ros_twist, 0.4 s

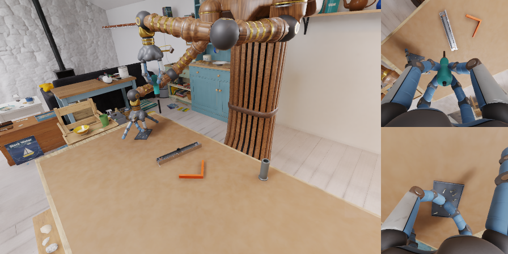R 614 -487 55, 0 0 -100, 2 -100 0, 4, tips 0 -12 163, 146 0 158, 0 12 163, -146 0 157. L 609 -202 478, 0 1 -100, -19 98 1, 29, tips 0 25 177, 25 -1 178, 0 -24 178, -24 0 178. Base. Camera 1161 657 737, -59 -65 -49, -71 70 -7

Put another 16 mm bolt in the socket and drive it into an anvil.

right_twist: {linear: {x: 0.000, y: 0.000, z: 0.000}, angular: {x: 0.00, y: 0.00, z: 0.00}}
right_gripper: {position: 0.004}
right_thumb: {thumb_x: 0.000, thumb_y: 0.000, thumb_z: 0.000}
right_index: {index_x: 0.000, index_y: 0.000, index_z: 0.000}
right_middle: {middle_x: 0.000, middle_y: 0.000, middle_z: 0.000}
right_ring: {ring_x: 0.000, ring_y: 0.000, ring_z: 0.000}
left_twist: {linear: {x: -0.007, y: -0.031, z: 0.070}, angular: {x: 0.00, y: 0.00, z: 0.00}}
left_gripper: {position: 0.015}
left_thumb: {thumb_x: 0.000, thumb_y: 0.001, thumb_z: 0.002}
left_index: {index_x: 0.000, index_y: 0.000, index_z: 0.000}
left_middle: {middle_x: -0.001, middle_y: 0.001, middle_z: 0.003}
left_ring: {ring_x: 0.000, ring_y: 0.000, ring_z: 0.000}
cmd_vel: {linear: {x: 0.000, y: 0.000}, angular: {z: 0.000}}
